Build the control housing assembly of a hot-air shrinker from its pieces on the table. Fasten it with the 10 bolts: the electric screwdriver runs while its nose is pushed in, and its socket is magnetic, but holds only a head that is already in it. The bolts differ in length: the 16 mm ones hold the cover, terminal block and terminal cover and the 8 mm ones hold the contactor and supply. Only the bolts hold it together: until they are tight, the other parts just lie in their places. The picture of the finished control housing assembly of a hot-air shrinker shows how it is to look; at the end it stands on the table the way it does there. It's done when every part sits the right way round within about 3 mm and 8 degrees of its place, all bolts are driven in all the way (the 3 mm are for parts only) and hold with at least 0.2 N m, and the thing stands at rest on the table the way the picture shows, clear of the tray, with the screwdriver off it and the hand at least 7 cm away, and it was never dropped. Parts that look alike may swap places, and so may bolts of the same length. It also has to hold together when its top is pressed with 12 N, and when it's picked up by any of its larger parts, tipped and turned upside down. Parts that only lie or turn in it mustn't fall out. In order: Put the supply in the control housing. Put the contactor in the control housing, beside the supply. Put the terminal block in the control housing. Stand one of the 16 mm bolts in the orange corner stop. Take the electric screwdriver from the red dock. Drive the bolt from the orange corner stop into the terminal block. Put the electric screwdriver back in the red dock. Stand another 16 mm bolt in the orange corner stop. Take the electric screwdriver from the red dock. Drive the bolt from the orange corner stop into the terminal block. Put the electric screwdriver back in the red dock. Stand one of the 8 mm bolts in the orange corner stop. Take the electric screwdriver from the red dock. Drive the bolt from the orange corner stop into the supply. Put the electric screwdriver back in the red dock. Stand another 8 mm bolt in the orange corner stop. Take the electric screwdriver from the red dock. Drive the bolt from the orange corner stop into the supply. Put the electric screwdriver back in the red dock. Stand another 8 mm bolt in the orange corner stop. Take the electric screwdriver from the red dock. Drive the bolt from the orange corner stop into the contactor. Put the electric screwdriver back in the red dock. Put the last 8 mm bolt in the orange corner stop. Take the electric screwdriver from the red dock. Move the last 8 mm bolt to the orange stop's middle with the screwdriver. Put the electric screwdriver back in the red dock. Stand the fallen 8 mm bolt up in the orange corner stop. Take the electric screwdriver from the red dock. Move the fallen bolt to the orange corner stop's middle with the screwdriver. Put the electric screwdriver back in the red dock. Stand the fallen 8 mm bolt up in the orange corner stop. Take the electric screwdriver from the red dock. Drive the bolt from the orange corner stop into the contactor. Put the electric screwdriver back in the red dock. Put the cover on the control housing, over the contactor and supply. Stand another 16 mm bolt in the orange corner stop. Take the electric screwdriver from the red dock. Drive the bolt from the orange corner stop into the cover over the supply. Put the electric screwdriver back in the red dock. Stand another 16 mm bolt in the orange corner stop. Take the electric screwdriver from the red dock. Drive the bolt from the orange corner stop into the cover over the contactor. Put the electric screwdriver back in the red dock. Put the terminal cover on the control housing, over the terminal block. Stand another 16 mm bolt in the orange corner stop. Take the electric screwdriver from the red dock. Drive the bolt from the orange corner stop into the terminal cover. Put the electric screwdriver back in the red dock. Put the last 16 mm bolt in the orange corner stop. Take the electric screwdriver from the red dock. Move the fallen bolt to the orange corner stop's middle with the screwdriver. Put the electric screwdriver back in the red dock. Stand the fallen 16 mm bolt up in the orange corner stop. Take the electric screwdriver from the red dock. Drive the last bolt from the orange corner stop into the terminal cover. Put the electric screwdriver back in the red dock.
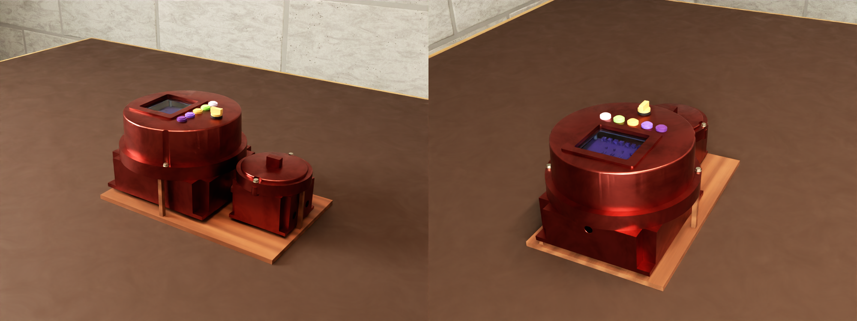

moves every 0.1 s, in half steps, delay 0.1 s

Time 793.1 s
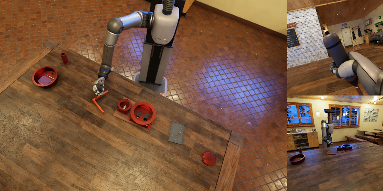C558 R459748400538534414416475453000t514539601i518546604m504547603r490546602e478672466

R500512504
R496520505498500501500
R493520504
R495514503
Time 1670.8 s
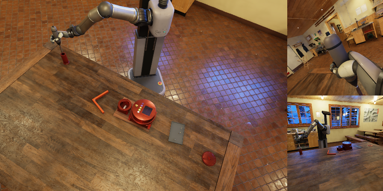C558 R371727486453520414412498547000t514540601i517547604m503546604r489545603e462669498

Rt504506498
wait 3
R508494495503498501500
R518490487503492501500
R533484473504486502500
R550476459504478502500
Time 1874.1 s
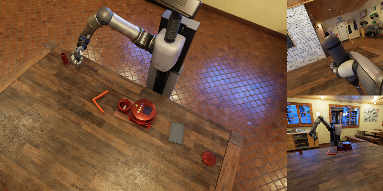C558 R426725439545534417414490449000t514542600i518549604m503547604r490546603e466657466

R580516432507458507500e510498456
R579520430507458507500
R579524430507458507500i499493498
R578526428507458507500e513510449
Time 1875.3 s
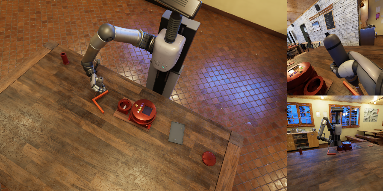C558 R463744406583546469469492405000t514542600i517549605m503547604r490546603e469664442

hold
hold
hold
hold
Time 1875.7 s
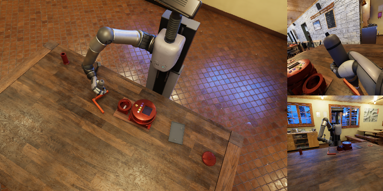C558 R464748406584546470470492405000t514542600i517549605m503547604r490546603e468667441

R501496502499500503500
hold
hold
hold
Rt502506498
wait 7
Rr500501500
hold
hold
Rr500499500
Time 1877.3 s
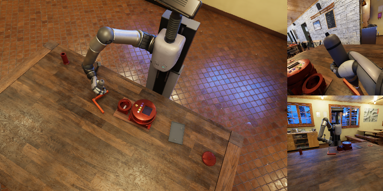C558 R464748406583546470470492405000t514542600i517549605m503547604r490546603e468667441

hold
hold
hold
hold
Rr500501500
hold
hold
Rr500499499
hold
hold
hold
hold
hold
hold
Ri500494498
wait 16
R501502502
R499514503500502500500
R498524504501502497500
R495528503
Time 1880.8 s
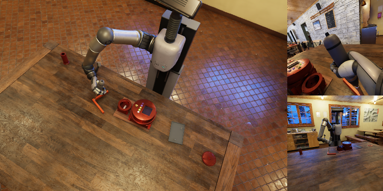C558 R464749406583546470470492405000t514542600i517549605m503547604r490546602e468668441

R494522501
R496512500
hold
hold
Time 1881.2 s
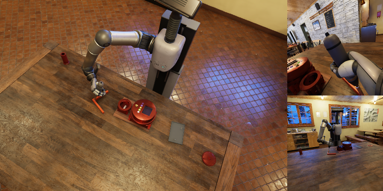C558 R462754406584545469469492405000t514542600i517549605m503547604r490546602e465672441

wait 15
R503498501
hold
R503500501
R503502501
R503504501
hold
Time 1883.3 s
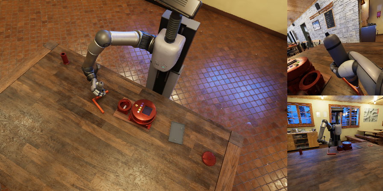C558 R462754406584545469469492405000t514542600i517549605m503547604r490546602e465673441

R503502501
R503496501
hold
hold
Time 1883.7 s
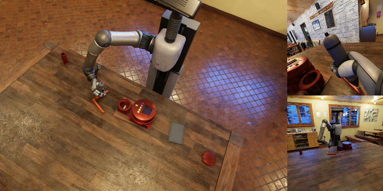C558 R463755406584545469469492405000t514542600i517549605m503547604r490546602e465673441

hold
hold
hold
hold
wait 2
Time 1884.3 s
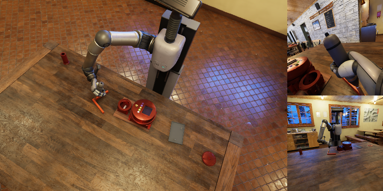C558 R463755406584545469469492405000t514542600i517549605m503547604r490546602e465673441

R500498500500500500500
R494496499498506497500
R486492497495514492500
R478490495493524485500
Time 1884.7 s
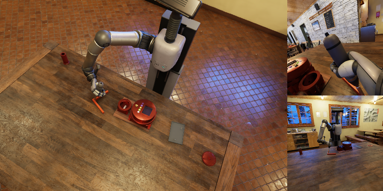C558 R462754406584543467467492406000t514542600i517549605m503547604r490546602e464674441

R472488496493530481500
R469488496492534479500
R469490496494536478500t502507497
R471488495494536478500
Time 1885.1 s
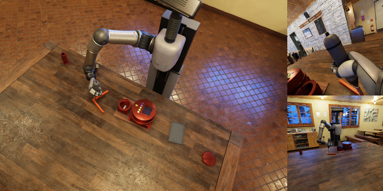C558 R457752405580532450449493414000t514542600i517549605m503547604r490546602e461675446

R472490494495534480500e489506521
R477490493496528482500
R481492495498522485500
R489494497500514493500
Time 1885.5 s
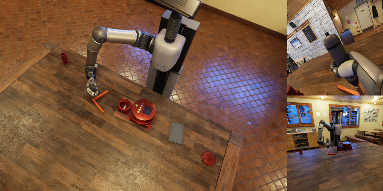C558 R451751403572520434433498426000t514542600i517549605m503547604r490546602e459676451

R496498500
hold
hold
hold
hold
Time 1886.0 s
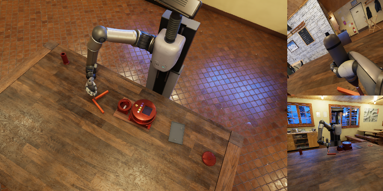C558 R450751403570518431430499429000t514542600i517549605m503547604r490546602e459676452

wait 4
R502496499
R502492499
R503484501
R506474501
R507466500
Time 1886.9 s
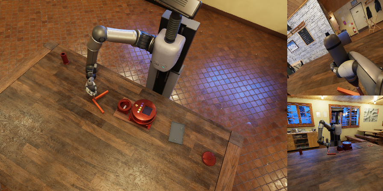C558 R450750403570518431430499429000t514542600i517549605m503547604r490546602e459675452

R509462499
R507464500
R506474501
hold
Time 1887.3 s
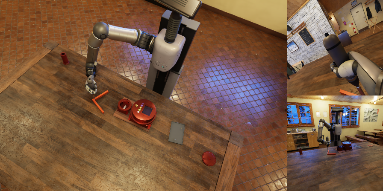C558 R451745403570518431430499429000t514542600i517549605m503547604r490546602e461670453

Rr500501501
Rr500500501
hold
hold
Rr500499499
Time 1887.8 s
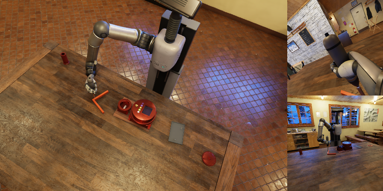C558 R451743403570518431430499429000t514542600i517549605m503547604r490546603e462668453

hold
Rt503507497i500493498
hold
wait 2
Rr500501500
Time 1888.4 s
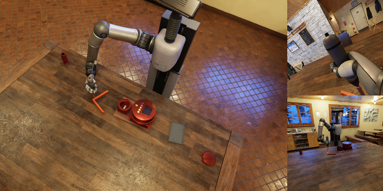C558 R451743403570518431430499429000t514542600i518549605m503547604r490546602e462668453

hold
hold
Rt503506498r500499500
hold
hold
Rt503507497
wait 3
Rt502507497
Ri499493497
hold
Rr500501500
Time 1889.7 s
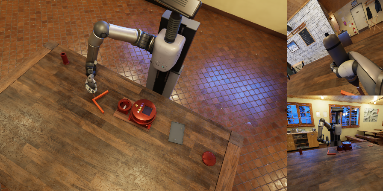C558 R451743403570518431430499429000t514542600i517549605m503547604r490545602e462668453

hold
hold
hold
Rt503506498i500493498r500499500
hold
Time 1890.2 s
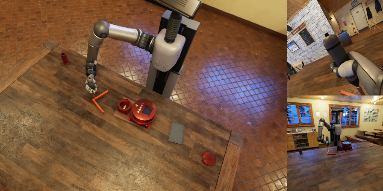C558 R451743403570518431430499429000t514542600i517549605m503547604r490546602e462668453

hold
Rt503507497
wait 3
Rt502506497i500492497
Rr500501500
hold
hold
Rt502505498i499494498r500499499
